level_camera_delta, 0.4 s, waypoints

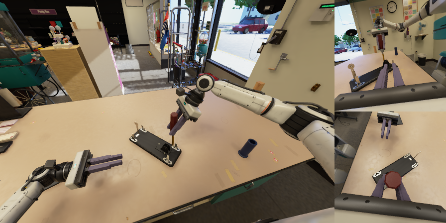R 18 409 356, -48 87 -13, -26 0 97, 30. L -204 459 234, 96 5 27, 27 0 -96, 16. Base. Head -14 40. Camera 572, 0 64 77, 100 0 0

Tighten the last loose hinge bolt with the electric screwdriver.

R501503500500500500470 L500500500 B500500500
